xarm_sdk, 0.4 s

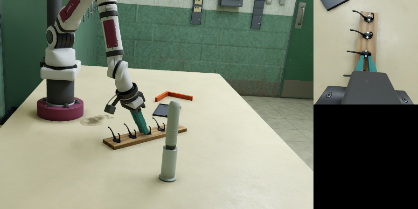R 306 -197 790, 38 28 -88, 59 -81 0, 11. Camera 238 -1351 1252, 9 95 -31, 99 -7 8
arm.set_servo_cartesian([305.6, -197.0, 789.7, -179.9, -28.2, 36.1])
arm.set_gripper_position(119)

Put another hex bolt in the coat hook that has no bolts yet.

arm.set_servo_cartesian([308.6, -191.4, 823.3, -175.3, -27.6, 28.5])
